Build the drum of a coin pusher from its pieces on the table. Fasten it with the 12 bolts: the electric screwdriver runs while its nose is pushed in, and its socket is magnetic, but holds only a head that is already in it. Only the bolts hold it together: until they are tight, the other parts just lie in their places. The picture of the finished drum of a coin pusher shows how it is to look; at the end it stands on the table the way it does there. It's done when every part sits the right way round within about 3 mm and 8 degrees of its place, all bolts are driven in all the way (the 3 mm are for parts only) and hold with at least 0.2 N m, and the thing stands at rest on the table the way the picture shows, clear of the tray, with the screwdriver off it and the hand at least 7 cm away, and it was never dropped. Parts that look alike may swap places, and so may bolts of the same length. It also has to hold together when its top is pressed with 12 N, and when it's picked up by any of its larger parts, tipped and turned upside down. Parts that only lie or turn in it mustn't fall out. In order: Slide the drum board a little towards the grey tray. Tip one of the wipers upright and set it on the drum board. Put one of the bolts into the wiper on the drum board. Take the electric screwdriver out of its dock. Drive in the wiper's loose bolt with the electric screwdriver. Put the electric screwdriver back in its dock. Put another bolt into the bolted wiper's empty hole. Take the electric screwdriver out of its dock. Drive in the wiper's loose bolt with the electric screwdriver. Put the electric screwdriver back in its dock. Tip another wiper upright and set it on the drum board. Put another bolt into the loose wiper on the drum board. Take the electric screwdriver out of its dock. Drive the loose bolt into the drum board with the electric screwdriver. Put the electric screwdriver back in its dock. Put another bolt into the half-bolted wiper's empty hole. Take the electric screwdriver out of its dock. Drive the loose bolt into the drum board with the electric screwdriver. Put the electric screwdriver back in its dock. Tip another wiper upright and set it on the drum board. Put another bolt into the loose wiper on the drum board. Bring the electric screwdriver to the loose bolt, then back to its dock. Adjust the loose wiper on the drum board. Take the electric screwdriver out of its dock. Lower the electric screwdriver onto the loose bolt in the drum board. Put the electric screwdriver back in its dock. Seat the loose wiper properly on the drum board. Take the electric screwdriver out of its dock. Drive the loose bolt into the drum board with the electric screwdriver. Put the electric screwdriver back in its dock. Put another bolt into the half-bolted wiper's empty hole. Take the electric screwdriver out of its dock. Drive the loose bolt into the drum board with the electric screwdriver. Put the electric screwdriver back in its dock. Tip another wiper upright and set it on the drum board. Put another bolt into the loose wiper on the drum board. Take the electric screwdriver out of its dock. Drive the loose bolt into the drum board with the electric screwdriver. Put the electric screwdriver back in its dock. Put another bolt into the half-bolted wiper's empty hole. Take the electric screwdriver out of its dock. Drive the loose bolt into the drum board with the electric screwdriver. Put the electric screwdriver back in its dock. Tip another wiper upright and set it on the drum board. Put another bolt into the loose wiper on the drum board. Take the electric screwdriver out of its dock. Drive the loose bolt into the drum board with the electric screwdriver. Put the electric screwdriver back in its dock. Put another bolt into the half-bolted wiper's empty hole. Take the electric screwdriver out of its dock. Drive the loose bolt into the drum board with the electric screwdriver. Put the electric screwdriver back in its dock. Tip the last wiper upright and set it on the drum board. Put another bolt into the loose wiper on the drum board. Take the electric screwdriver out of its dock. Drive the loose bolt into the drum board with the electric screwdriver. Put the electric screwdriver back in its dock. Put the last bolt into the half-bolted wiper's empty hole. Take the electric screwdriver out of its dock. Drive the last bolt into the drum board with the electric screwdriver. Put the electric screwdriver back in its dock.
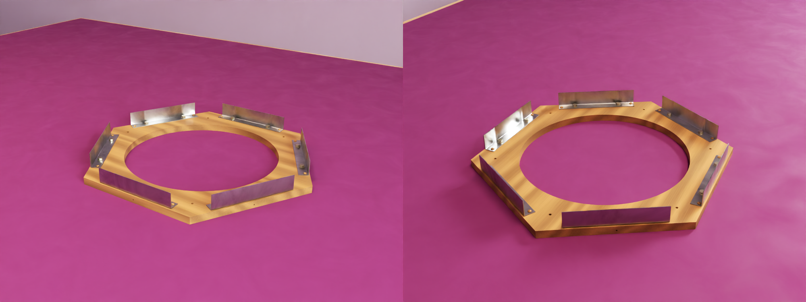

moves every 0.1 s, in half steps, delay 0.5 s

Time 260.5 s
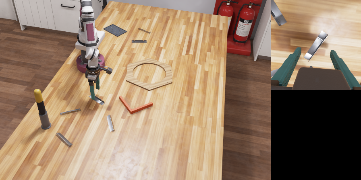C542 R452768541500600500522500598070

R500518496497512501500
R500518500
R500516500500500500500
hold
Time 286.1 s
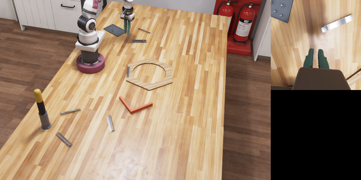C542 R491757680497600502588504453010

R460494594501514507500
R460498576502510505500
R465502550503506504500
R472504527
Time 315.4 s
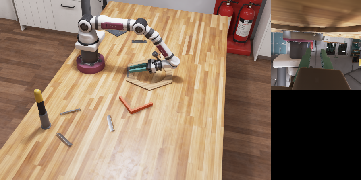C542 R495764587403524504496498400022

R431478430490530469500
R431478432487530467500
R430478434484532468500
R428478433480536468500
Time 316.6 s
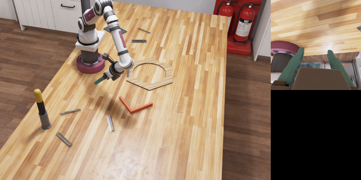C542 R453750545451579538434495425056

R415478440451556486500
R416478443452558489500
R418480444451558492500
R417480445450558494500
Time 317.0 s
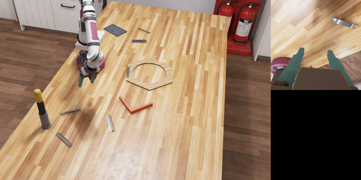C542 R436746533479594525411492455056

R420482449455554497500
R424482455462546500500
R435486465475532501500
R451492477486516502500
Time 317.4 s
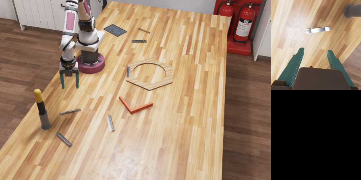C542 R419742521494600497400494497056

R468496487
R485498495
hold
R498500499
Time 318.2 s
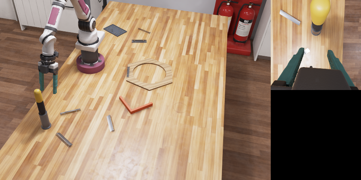C542 R400739511490596472405499532056

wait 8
R498502495
R496508480
R489514462
R484522441
R479522432
R479518437
R484510450
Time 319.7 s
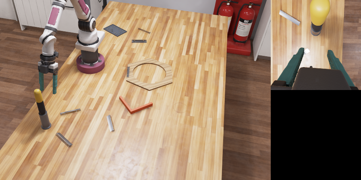C542 R400739510490596472405499532056

R489504466
R495502478
R497500488
hold
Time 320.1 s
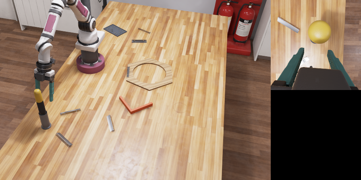C542 R397743499490596473405499532056

hold
hold
hold
R500500500500500500460
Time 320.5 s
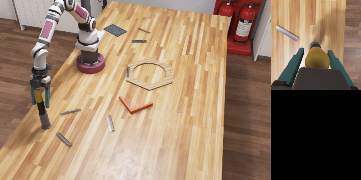C542 R395744492490596473405499532056

R500500500500498500460
R500500500500498500460
R500500500500500500460
R498500499500500500490
R498500499500500500490
R498500499500500500490
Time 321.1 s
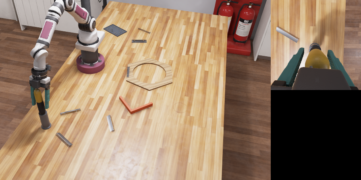C542 R394744492490596472405499532049

hold
hold
hold
hold
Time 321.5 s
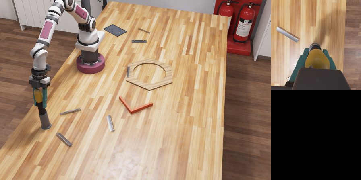C542 R395744492491596472405500531031

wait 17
R500484500
R500464500
R500440500
R500422500
R500422500
R501430498
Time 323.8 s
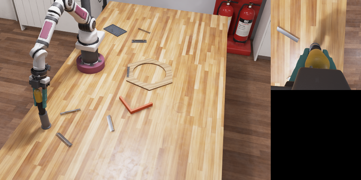C542 R395744492491596472405500531031

R501446498
R502458501
R512474508
R523486517500502500500
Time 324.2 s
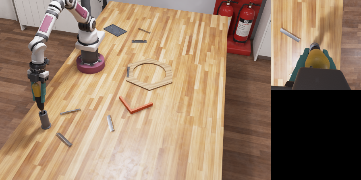C542 R394731492490596472405500531031

R534496531502506496500
R543500545504514491500
R556506560510522485500
R568508572513530482500
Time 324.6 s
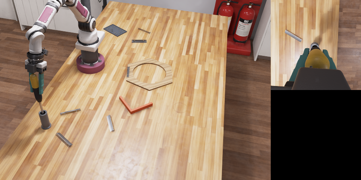C542 R395721492490596472405500531031

R572510581515536483500
R575512584517538484500
R574514582518536486500
R576512578518536491500
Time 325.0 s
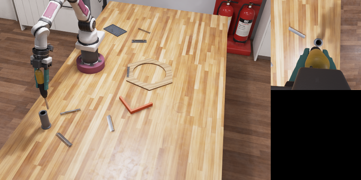C542 R402721499492596474407502538031

R579512577517536497500
R580512578516536499500
R580512578515534501500
R580510580513532502500
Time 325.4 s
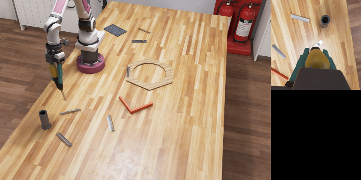C542 R417723516498599484420508560031

R580510578511532505500
R579508577510532507500
R579508577507532508500
R579508577505530509500
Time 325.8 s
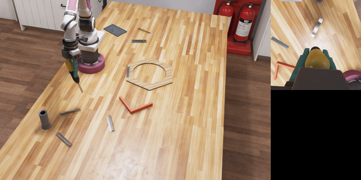C542 R433726532497600495438502578031

R578510579502528510500
R578508579502528510500
R577508581499528511500
R579506581498528510500
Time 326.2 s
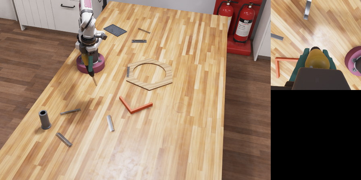C542 R447728545492600501454495589031

R577508581498526510500
R577508581495524511500
R574510582493524510500
R572512583492522507500
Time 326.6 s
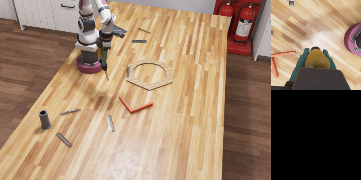C542 R465730563483598504476492597031

R562514576496516505500
R552514564498510504500
R533516542
R517520521
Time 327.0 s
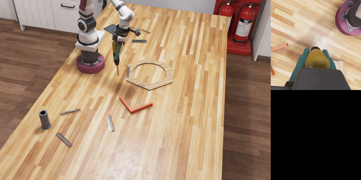C542 R481732579474597502494497600031

R506514507501502498500
R503506504
hold
R500498500
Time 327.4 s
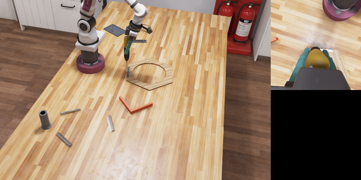C542 R493735593470596500504501600031

hold
hold
hold
hold
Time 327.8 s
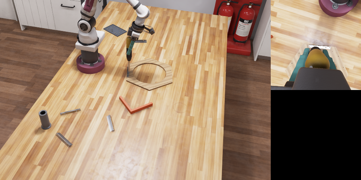C542 R494738595471596501505501600031

hold
hold
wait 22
R500500500
R496508494
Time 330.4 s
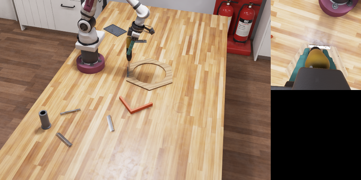C542 R494737595471596501505501600031

R493518488
R491518487
R494510493
hold
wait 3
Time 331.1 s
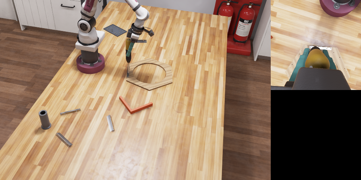C542 R493741593471596501505500600031

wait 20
R499498502498500499500
hold
hold
hold
hold
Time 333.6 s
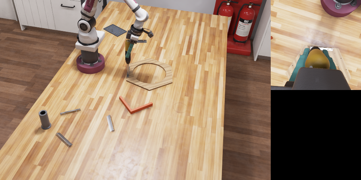C542 R493741593471596501505501600031

hold
hold
hold
hold
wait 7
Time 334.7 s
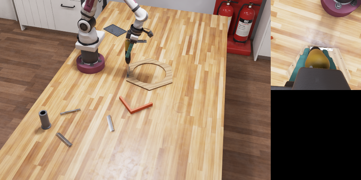C542 R493741593472596500505501600031

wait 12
R500502500
R500506500
R500506500
hold
hold
hold
hold
hold
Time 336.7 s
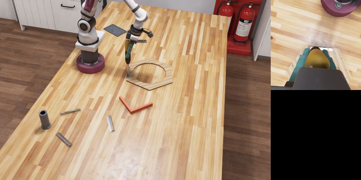C542 R493742593472596500505501600031

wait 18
R500504500
R500506500
R500508500
hold
hold
hold
hold
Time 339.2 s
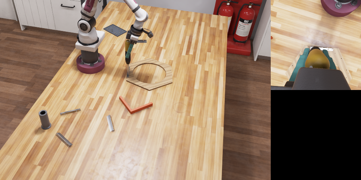C542 R493742593472596500505501600031

hold
hold
hold
hold
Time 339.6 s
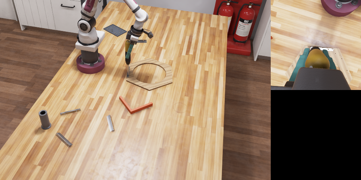C542 R493742593471596500505502600031

R500504500
R500506500
R500508500
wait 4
R500506500
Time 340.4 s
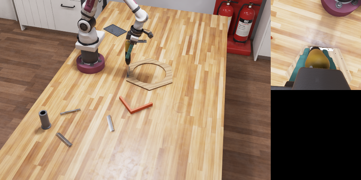C542 R493743593471596500505502600031

hold
hold
hold
hold
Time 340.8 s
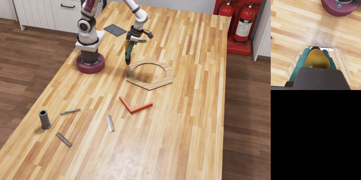C542 R493743593471596500505502600031

hold
hold
R500506500
hold
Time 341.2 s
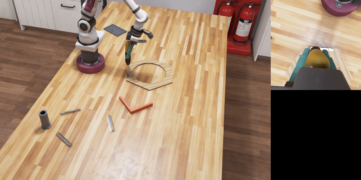C542 R493743593471596500505502600031

hold
hold
hold
hold
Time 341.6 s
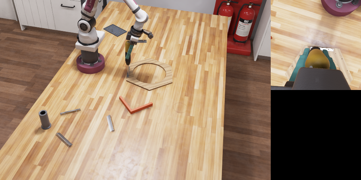C542 R493743593471596500505502600031

hold
hold
R500506500
hold
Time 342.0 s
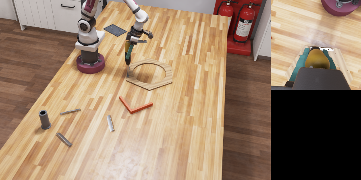C542 R493743593471596500505502600031

hold
hold
hold
hold
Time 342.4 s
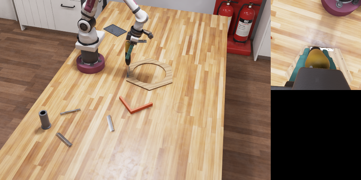C542 R493743593471596500505502600031

hold
R500506500
hold
hold
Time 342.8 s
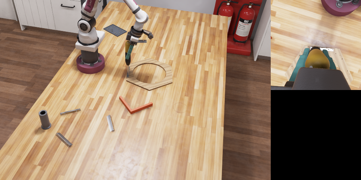C542 R493744593471596500505502600031

hold
hold
hold
hold
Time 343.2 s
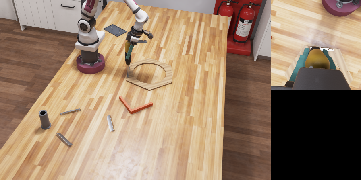C542 R493744593471596500504502600031

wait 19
R499504497503500499500
R501506494507500499500
R501506489509500500500
R500506487512500499500
R500506487513500500500
R501506485513500500500
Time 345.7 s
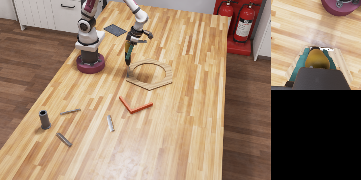C542 R493744593471596500505501600031

R500506487513500500500
R500508487513500500500
R500508487513500502500
R500508487513500502500
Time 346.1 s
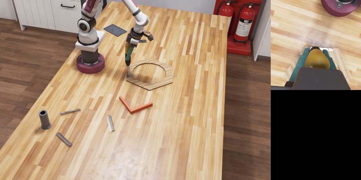C542 R493744590471595508505493600031

R499508488511500501500
R500508491511500501500
R500508491509498500500
R500508491509500500500
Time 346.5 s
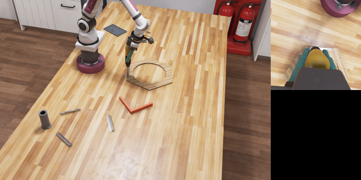C542 R493744587470594518505483598031

R500508491511500501500
R500508491510500502500
R499508493509500500500
R499508493509500500500
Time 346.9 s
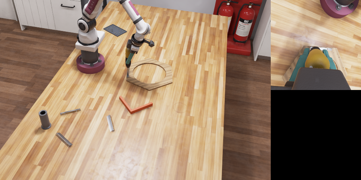C542 R493744585470592525505476597031

R499508493509500500500
R499508493508500502500
R499508493508500502500
R498508495508500502500
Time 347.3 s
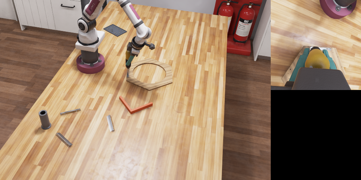C542 R494745583469590531505469595031

R498510495506500501500
R499508497506500501500
R499508497506498501500
R498506499504500500500
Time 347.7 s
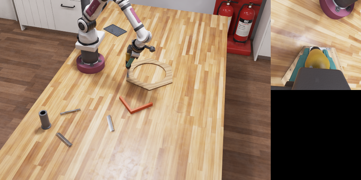C542 R494745581469588537506463593031

R498502499
R498498499
R499496497
R499492497
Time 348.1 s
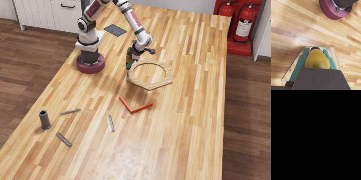C542 R494746579469586541505459591031

R498488495
R499482493
R500482491
R502484492
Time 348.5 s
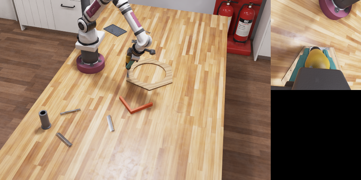C542 R494745578469585542506458590031

hold
hold
R500498500
hold
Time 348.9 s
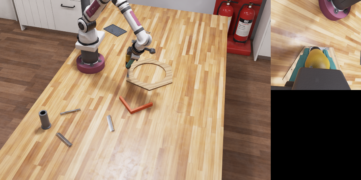C542 R494743577469585542506458591031

R500498500
hold
hold
hold
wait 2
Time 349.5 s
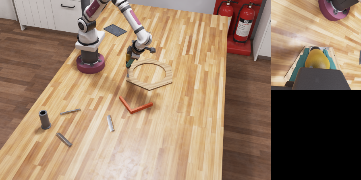C542 R494742577469585542506458591031

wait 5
R495490491
R490478480
R469474463502496496500
R445480448501492489500
R425484438500486482500
R418484435498482477500
R416484434497478474500
R414486435495476473500
R412486434492474474500
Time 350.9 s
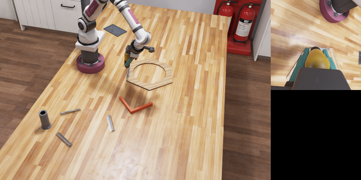C542 R491738573469586542504457590031

R410486433490474475500
R410484433486472478500
R410482433483472479500
R411482431481470480500
